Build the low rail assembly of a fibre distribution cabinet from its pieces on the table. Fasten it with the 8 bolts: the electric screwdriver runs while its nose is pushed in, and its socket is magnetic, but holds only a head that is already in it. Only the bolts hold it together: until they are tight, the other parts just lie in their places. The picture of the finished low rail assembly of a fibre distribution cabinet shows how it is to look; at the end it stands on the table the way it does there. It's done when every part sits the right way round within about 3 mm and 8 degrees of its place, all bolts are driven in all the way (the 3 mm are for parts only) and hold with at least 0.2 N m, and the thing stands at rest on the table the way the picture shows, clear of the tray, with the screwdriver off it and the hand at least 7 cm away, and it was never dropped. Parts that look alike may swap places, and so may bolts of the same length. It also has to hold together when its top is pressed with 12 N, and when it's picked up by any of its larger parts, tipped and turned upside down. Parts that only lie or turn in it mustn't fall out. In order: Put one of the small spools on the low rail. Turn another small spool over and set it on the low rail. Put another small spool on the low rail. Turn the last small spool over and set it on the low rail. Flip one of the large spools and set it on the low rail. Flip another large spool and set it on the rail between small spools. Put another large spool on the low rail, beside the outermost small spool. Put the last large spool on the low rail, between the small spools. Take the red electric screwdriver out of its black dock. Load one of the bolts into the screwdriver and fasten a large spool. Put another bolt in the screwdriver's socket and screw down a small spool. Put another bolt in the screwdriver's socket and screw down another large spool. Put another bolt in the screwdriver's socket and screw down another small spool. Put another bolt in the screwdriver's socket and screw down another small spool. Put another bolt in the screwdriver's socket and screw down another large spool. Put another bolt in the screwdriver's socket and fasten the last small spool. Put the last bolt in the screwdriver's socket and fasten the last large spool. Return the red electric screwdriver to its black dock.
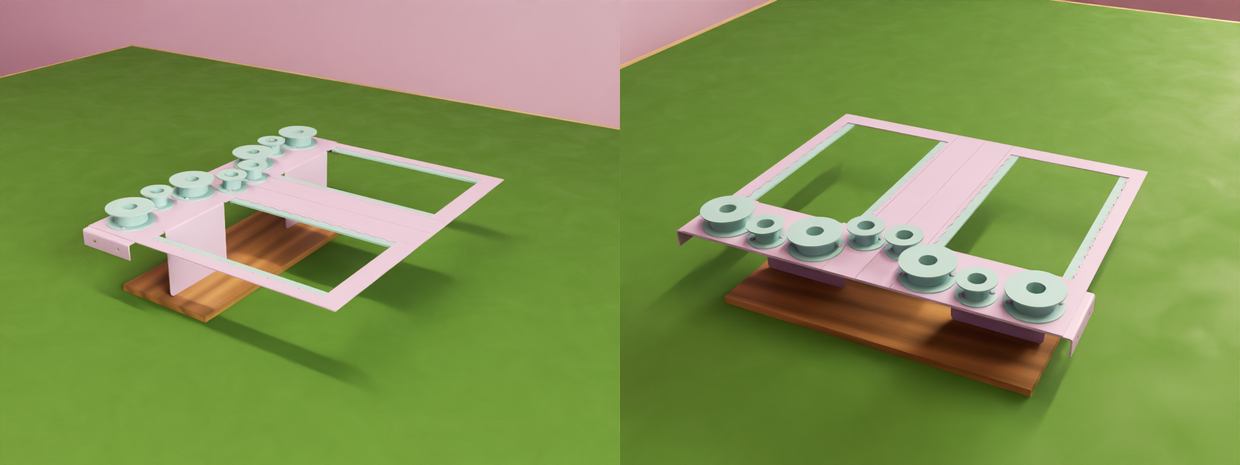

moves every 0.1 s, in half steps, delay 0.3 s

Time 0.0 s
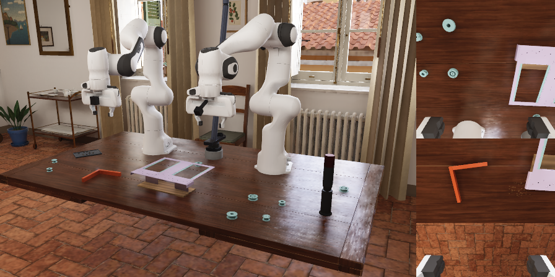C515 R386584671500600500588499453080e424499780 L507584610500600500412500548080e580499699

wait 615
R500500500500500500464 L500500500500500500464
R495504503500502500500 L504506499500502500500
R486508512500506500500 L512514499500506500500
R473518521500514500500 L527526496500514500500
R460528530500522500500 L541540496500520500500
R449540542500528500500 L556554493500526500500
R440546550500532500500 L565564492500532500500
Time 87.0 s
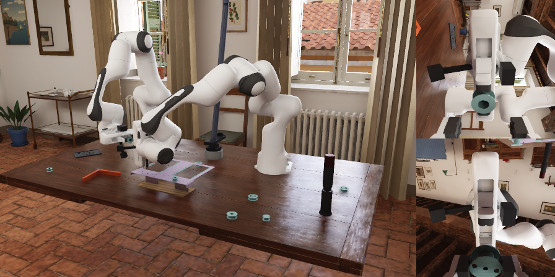C515 R415611665561500420580500561027e408506758 L419611661440500580501400500046e541539646

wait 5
L498500501
L497500502
L496502505
L494502509
L490502514
L488502515
L488502515
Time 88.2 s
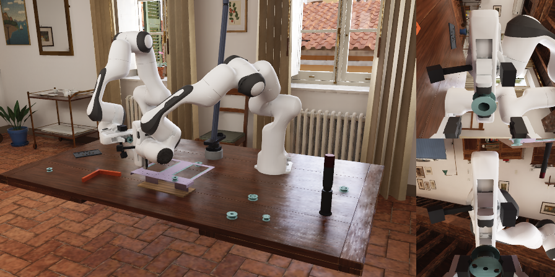C515 R415611665561500420580500561027e408506758 L418611662440500580501400500046e541539647

L487500513
L488500515
L492500510
L496500505500500500477
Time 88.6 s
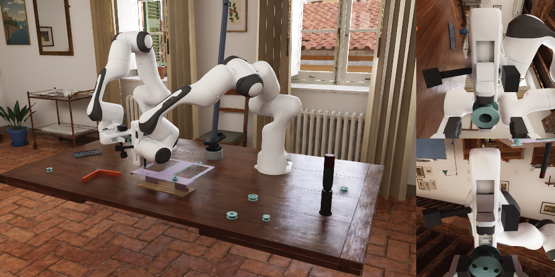C515 R415611665561500420580500561027e408506758 L416611665440500580501400500046e539540647

L498500501
hold
hold
hold
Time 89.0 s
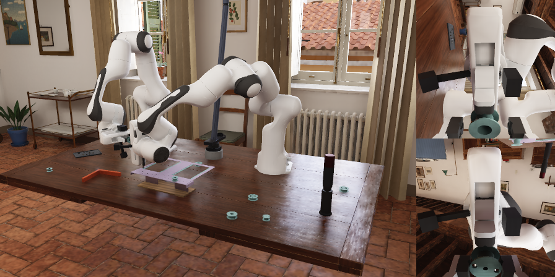C515 R415611665561500420580500561027e408506758 L415612667441500580501400500028e538540648

L500500500500500500495
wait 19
R500500500500500500515
hold
hold
hold
R498500501
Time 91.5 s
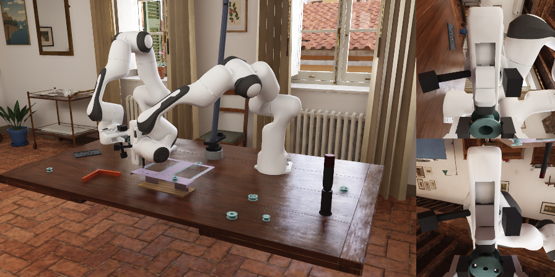C515 R415611665561500420580500561038e408506758 L415612667441500580501400500027e538540648

R498500504
R494500509 L503500498
R488500515 L504500495
R481502522501498502500 L508502490
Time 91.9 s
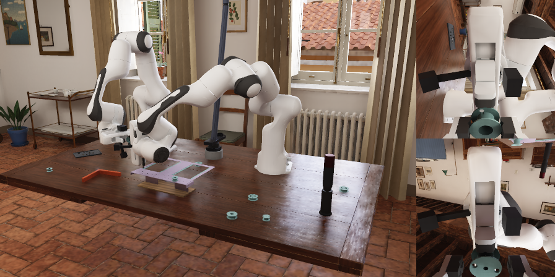C515 R415612666561500420580500561042e408506758 L415612667441500580501400500027e538540648

R472504526502498511500 L512504489494500499500
R460508527503498522505 L522508485484500498500
R446516527507496536500 L529510483469502497500
R434526528509494549500 L538518477456504496500
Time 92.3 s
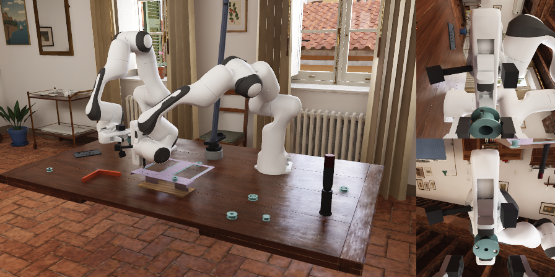C515 R410612671561504421579504561042e408505761 L417612665440502580501400503027e539539647

R426534526512490560497 L543524478445508494500
R421540527514486568500 L548530477437512489500
R418540529517480571500 L550532478434514489500
R415538531518476570500 L550532478433518487500
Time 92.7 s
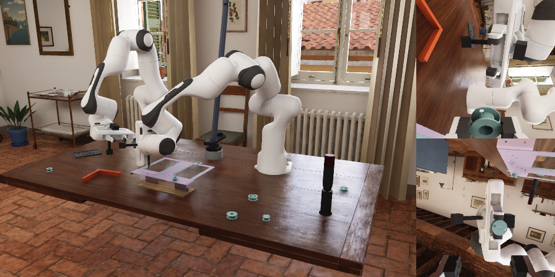C515 R398617676560528425571524566047e409503766 L424616660443526578499405531027e542530653

R414538530519472567500 L550534478435522486500
R414538530519468564500 L550530478434524484500
R413536528523464562500 L551532475437526482500
R413532528525462558500 L551530475439528481500
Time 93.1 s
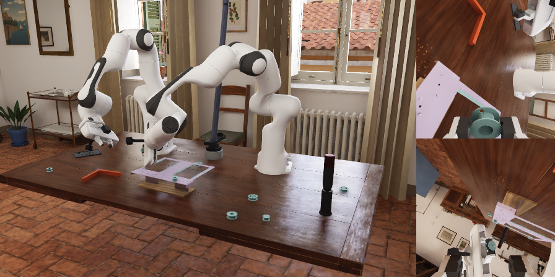C515 R380625683549563440540545580044e410503767 L435623655455564562499430571027e545520663

R414536530528460556500 L554532473441530477500
R414538530529456553500 L555528475444532475500
R414536527533454548500 L552528474448532473500
R411532526531456542500 L546528479456528474500
